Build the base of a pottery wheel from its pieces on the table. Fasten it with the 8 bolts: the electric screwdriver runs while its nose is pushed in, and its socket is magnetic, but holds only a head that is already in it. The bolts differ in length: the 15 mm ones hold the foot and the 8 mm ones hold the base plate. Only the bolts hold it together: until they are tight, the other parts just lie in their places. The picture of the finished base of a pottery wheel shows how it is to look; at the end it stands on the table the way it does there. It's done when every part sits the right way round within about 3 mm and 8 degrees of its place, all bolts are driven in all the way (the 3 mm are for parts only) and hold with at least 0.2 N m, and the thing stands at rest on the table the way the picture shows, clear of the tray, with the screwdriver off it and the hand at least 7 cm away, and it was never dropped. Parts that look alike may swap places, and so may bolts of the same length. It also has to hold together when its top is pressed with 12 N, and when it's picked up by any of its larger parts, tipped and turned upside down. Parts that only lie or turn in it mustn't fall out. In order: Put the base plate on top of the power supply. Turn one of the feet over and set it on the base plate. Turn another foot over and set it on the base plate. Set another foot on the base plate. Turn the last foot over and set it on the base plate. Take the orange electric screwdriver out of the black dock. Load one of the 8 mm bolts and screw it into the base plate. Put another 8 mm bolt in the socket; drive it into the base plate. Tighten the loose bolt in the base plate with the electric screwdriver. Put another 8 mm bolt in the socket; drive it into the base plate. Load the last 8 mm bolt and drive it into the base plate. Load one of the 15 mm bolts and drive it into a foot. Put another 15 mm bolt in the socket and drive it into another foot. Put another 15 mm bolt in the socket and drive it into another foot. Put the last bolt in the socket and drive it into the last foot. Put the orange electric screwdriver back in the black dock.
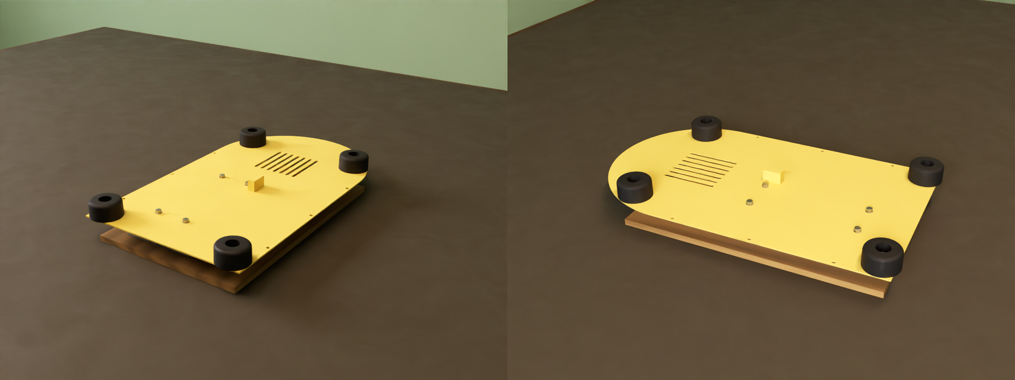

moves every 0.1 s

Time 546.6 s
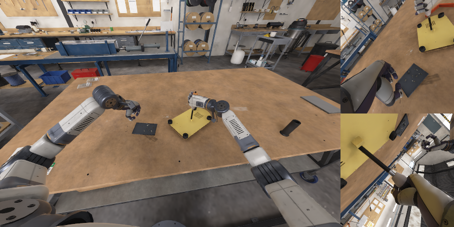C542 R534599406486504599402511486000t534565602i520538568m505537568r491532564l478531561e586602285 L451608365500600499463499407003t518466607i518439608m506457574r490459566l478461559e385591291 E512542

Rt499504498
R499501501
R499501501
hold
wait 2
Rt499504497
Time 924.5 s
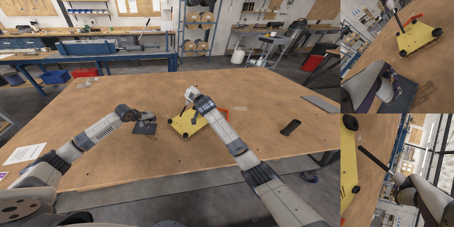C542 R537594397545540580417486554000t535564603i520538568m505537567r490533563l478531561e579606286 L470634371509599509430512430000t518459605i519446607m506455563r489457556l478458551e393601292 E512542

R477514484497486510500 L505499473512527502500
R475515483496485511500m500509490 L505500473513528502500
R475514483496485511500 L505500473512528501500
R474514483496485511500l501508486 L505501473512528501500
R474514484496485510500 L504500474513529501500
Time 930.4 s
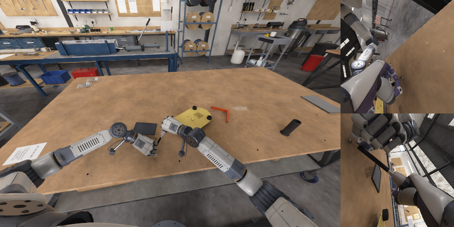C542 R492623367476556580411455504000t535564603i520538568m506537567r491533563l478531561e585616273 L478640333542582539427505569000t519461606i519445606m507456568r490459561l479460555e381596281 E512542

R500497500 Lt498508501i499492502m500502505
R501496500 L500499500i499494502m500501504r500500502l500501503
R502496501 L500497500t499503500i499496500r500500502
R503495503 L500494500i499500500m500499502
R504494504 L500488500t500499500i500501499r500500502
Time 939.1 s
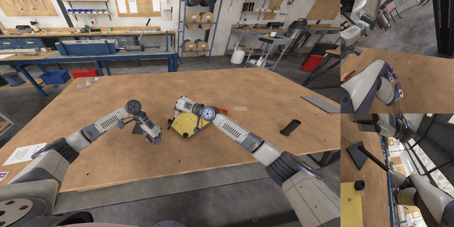C542 R511607388476557579411455505000t535564603i520538568m505537567r491533563l478531561e596593287 L478631337501600491414506550003t517466606i518440608m507456574r490460566l479461559e398595302 E512542

L502502491500529501500e519498517
L503502490500529501500
L502501491500529500500
L502502491500529500500e519495515
L502502492500526500500e514487516
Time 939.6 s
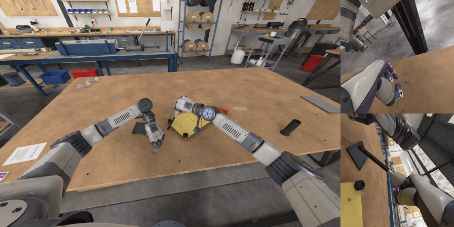C542 R511606388476557579411455505000t535564603i520538568m505537567r491533563l478531561e596593287 L478632333497600492449506586003t517466606i518440608m507456574r490460566l479461559e407594310 E512542

L503501492500523501500e510482517
Rr499510489 L501501494500517501500e507484513
L501500496500512500500
L500500498500506500500e503494504
hold
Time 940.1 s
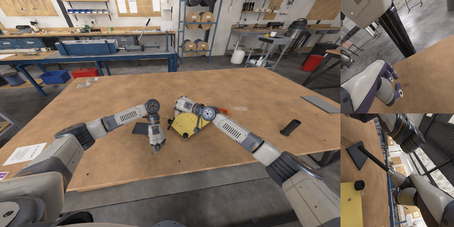C542 R511607388476557579411455505000t535564603i520538568m505537567r491533563l478531561e596593287 L479632331495600493470505595003t517466606i518440608m507456574r490460566l479461559e411588315 E512542

L500500500500500500500
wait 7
Ri502509490
hold
hold
Ri501509490
hold
L499501499t500501500i500499500
L498507499500501500500
L496515498
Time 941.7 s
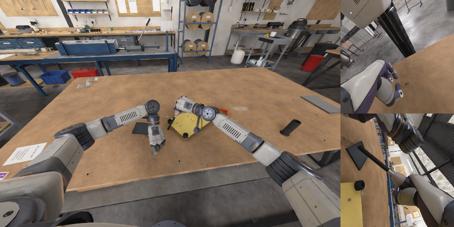C542 R511607388475557579411455505000t535564603i520538567m505537567r491533563l478531561e596593287 L478634331495600493470506595004t517467606i518439608m507456574r490460566l479461559e411588315 E512542

L495522498500501500500
L495525498500501500500
Ri500509490 L497521498
L499515499
L500508500
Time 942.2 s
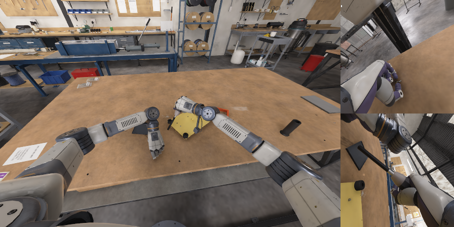C542 R511607388476557579411455505000t535564603i520538568m505537567r491533563l478531561e596593287 L477644330495600492471506596005t517467606i518439608m507456574r490460566l479461559e410592313 E512542

L500505500
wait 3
Ri501509490
hold
hold
L500501500t501501501
L500502500
hold
L500503499t500499500i500502499
Lt500497499i500504498m500500498r500500498l500499498
L500502499m500500497r500500497l501500497
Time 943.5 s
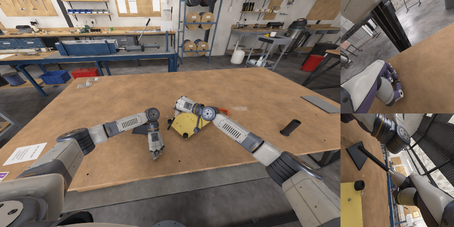C542 R511607388475557579411455505000t535564603i520538568m505537567r491533563l478531561e596593287 L477645330495600493471505596003t518466606i518440607m507456574r490460565l479461559e411592313 E512542

Li500502499m500500497l501500497
Li500501500m500500497r500500497l501500498
Lt500499500m500500497r500500497l500499498
L500501500i500501500m500500497
L500502500t500499500i500501500m500500497r500499498l500499498
Li500501500
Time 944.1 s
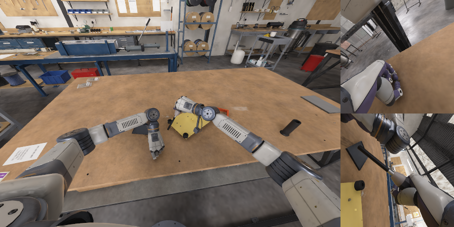C542 R511607388475557579411455505000t535564603i520538568m505537567r491533563l478531561e596593287 L477645330495600493471506596000t518463604i519443607m507456568r490459560l479460555e411592313 E512542

Lt500499501i500501500
Lr500499499
Lt500499501i500501500
hold
Lt500499501i500501500
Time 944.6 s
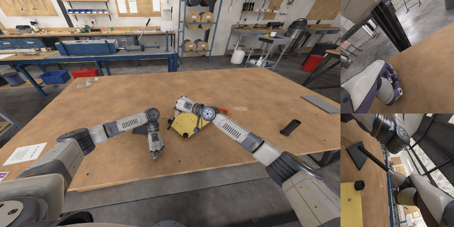C542 R511607388475557579411455505000t535564603i520538568m505537567r491533563l478531561e596593287 L477645330495600493471506596000t518462604i519444606m507456567r490458559l479460554e411593313 E512542

L500501499
hold
Rm499509490 Lt500499500i500501500
hold
Li500501500
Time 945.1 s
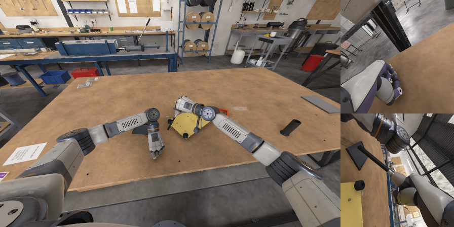C542 R511607388475557579411455505000t535564603i520538568m505537567r491533563l478531561e596593287 L477645330495600493471506596000t518461604i519445607m507456567r490458559l479460554e411593313 E512542

Lt500499500i500501500
L499499500t500497500i500503499m500499498r500500499l500499499
L499497500t500497499r500499498l500499498
L500493501t500498500m500499498
Rm500509491r498511490 L501489500t500497499
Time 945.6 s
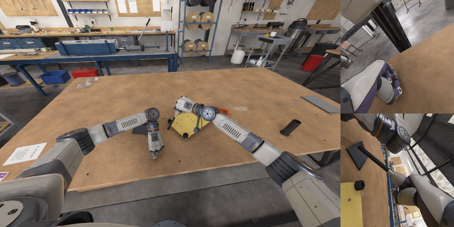C542 R511607388475557579411455505000t535564603i520538568m505537567r491533563l478531561e596593287 L477644330495600492471506596000t518460605i519446607m507455565r490457558l479459552e411592313 E512542

L503484500i501503499
L505480501t501496499m500500499r500500499
L506481502i501504498l500500499
L505484501m500500499
L503491500
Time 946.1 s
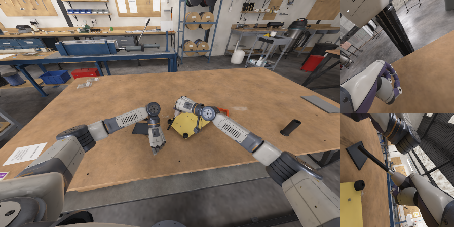C542 R511607388475557579411455505000t535564603i520538568m505537567r490533563l478531561e596593287 L479636331495600493471506596000t518459605i519446607m507455563r490457557l478459551e411590315 E512542

hold
L500499500
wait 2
Rr499510489
hold
Ri502509490
R499500498 L500500500500500499500
R496502495 L499500500501498497500r499499499
R493505491i501509490 L499499500503496494500
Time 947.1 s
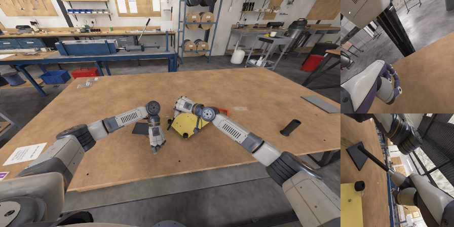C542 R511607387475557579411455505000t535564603i521538567m505537567r491533563l478531561e596593287 L479635331497600493470506595000t518459605i519446607m507455563r490457556l478459551e411589314 E512542

R490507488 L497499500506493491500
R487507485 L497499501508490487500
R486508484 L496499501510487483500
R485510482 L496499501512485480500
R485510482500501500500 L496500500512484480500
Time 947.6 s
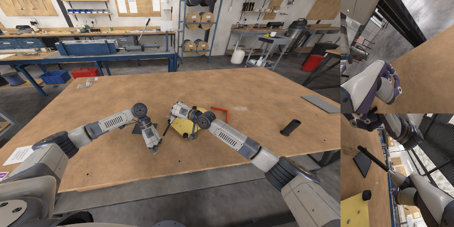C542 R505611380475557579411455505000t535564603i520538567m505537567r491533563l478531561e595598284 L479634332520598509454501589000t518459605i519446607m507455563r489457556l478459551e396590304 E512542

R485511482 L496500500511483481500
R486511483 L496501501511483482500
R487511484i500509490 L497503501510483484500
R488510486 L498508500508486487500t500496498e478494473
R489510487 L498512500505490490500
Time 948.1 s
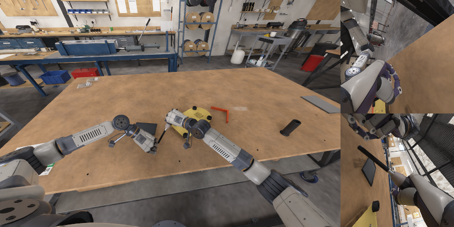C542 R498617372476556579411455505000t535564603i520538568m505537567r491533563l478531561e590608278 L478635333539585534431503573000t518459605i519446607m507455563r489457556l478459551e381588288 E512542

R490508490 L499514500503494494500
R493508492 L500513500502497497500
R495505494 L500509500
R496504495m500509490 L500505500
R497502496
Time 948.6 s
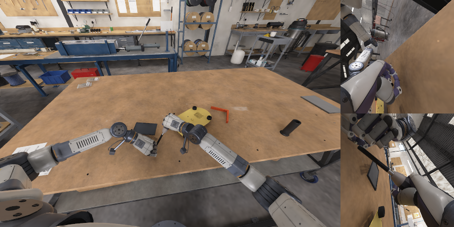C542 R494620369476556579411455505000t535564603i520538568m505537567r491533563l478531561e587613275 L478640334542582539427505569000t518459605i519446607m507455563r489457556l478459551e379589284 E512542

R498501497i501509490
hold
Rr499511490 Lt501496498
R500500500
hold
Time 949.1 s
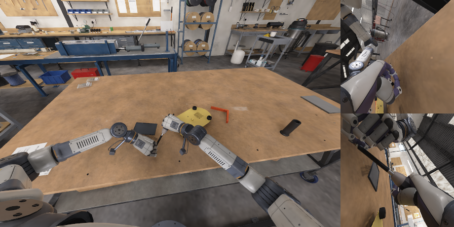C542 R494621368476556579411455505000t535564603i520538568m506537567r491533563l478531561e586614274 L478640333542582539428505569000t518459605i519446607m507455563r489457556l478459551e379589284 E512542

Li500504498
Rm500509491
hold
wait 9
R499500499r499510489
hold
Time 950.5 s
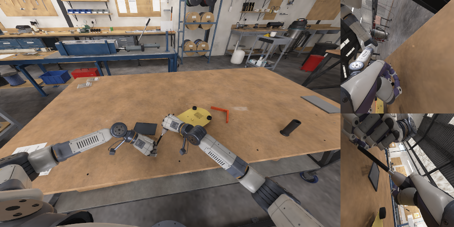C542 R494621368476556579411455505000t535564603i520538568m506537567r491533563l478531561e586614274 L478640333542582539428505569000t518459605i519446607m507455563r489457556l478459551e379589284 E512542

R499500499
R499501498
R498502497
R497503497m499509491
R497503497
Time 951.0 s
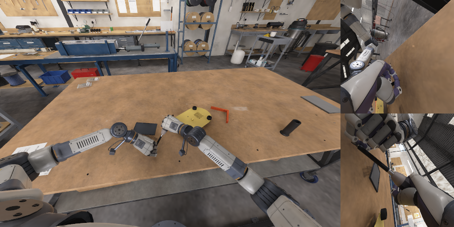C542 R493622367476556579411455505000t535564603i520538568m506537567r491533563l478531561e586615274 L478640333542582539428505569000t518459606i519446607m507455563r489457556l478459551e379589284 E512542

R497505497
R497505497
R497506496
R496506496 Lt499495497
hold
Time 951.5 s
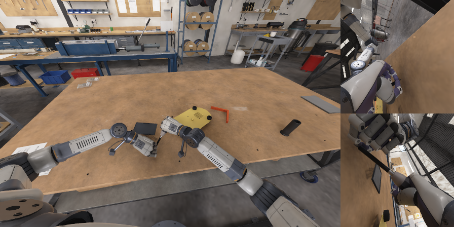C542 R492624366476557579411455505000t535564603i520538568m505537567r491533563l478531561e585615273 L477641333542582538428505569000t519459606i519446607m507455563r489457556l478459551e379589284 E512542

hold
hold
Rm500509491
R500501499
R501499500i502509490 Li500503499
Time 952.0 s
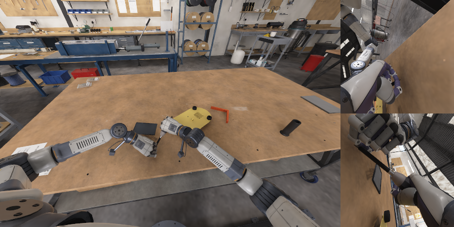C542 R491624366475557578411454505000t535564603i520538568m505537567r491533563l478531561e585615273 L477641333542582538428505569000t519459605i519447607m507455563r489457556l478459551e379589284 E512542

R502498501 Lt500498499i500501500
R502497501 Lt500501500i500499500
Lt500503500i500497500
R501498500r498510490 Lt500501500i500500499
Ri501509490 L500498500t500502500i500498500
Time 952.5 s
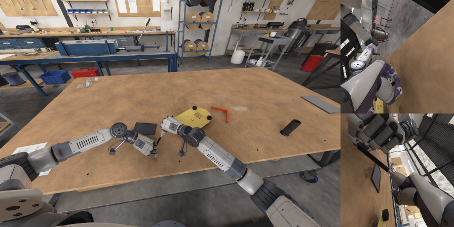C542 R492623367476557579411455505000t535564603i521538567m505537567r491533563l478531561e585615273 L478640333542582539428505569000t519461606i519446607m507455563r489457556l478459551e379589284 E512542

R501498500 Lt500504500i499496500
R502497501 L500496500i499495500
R503495503 L500492500i499495500
R504493504 L500486500m500500502r500501501l500501501
R505493505i500509490 L500481499t500501501i500499501m500501505r500500503l501502503
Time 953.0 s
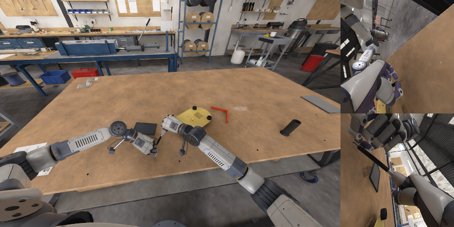C542 R493621368476556579411455505000t535564603i520538567m505537567r490533563l478531561e586614274 L478637334542582539428505569002t519464606i518440607m507455563r489457556l478459551e379588284 E512542

R504494504 L500478500t499501501m500500506r500501505l501502505
R503496503 L500478500m499500506r501503505
R501497501 L500485500t499501500m499500506r500502505
Lm500500502r500501504l500500502
Rr499511490 Lm500500502
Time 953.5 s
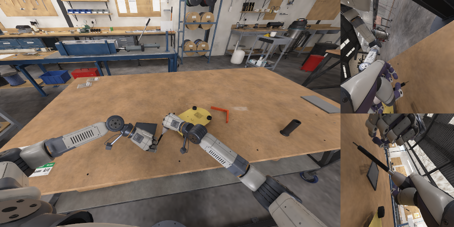C542 R494620369476556579411455505000t535564603i520538568m505537567r490533563l478531561e587612275 L478629333542582539428505569003t518466606i518440608m506456572r490460563l479461556e378585285 E512542

Lm500500502r500500502l500500502
Lm500500502r500500502
Ll500500502
Lm500500501
hold
Ri501509490
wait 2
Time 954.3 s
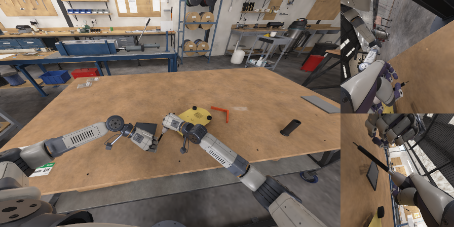C542 R494620369476556579411455505000t535564603i520538568m505537567r491533563l478531561e587612275 L478629333542582539428505569003t518466606i518440608m506456574r490460566l478461559e378585285 E512542

R500497500 L500499501499499500500
R501492500500500499500 L498498502498496500500
R501483500501500498500 L496497505497491500500
R503473500503499497500 L494495507495486499500
R506466502504499497500r499510489 L492492510493481499500
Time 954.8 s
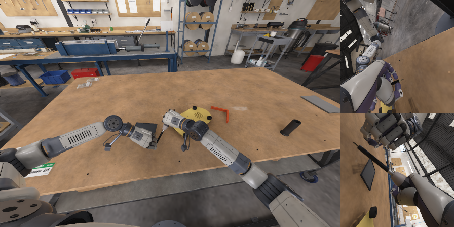C542 R495612369477554581410457503000t535564603i520538568m505537567r491533563l478531561e588611277 L476628336537584540419509557003t518466606i518440608m506456574r490460566l478461559e377584284 E512542

R513464507505499496500 L489490513491477498500
R521467512506499494500 L488489515491474498500
R530473517507499493500 L488489515490473498500
R536480520508499493500e527470507 L489488515490474499500
R540485523508499494500 L489488516490473499500
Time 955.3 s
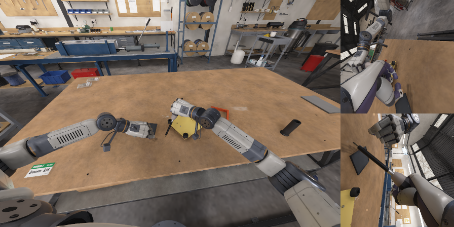C542 R508598377481546587406467497000t535564603i520538568m505537567r491533563l478531561e598598282 L470622343521590538403517515003t518466606i518440608m506456574r490460566l478461559e373577281 E512542

R542488524508499493500 L489488516490473498500
R543489524509499493500 L488489516490473498500
R544489524509499493500 L487489516490473498500
R546488525509499493500 L487489516490473499500e499493503
R545488525508499492500 L488489516490473499500
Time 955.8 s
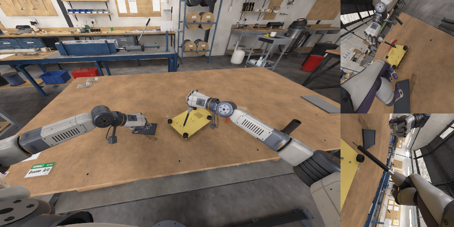C542 R531592390485534593402480491000t535564603i520538568m505537567r491533563l478531561e609583282 L463617351508596528408517466003t518466606i518440608m506456574r490460566l478461559e371573281 E512542

R544490524508499492500 L488489517490473499500
R543490524509499492500i502509490 L488488517490473498500
R544491524510498492500 L487488517490473498500
R544491524510498492500 L487489517490472498500
R544492524510499491500e492499506 L487489517490473499500
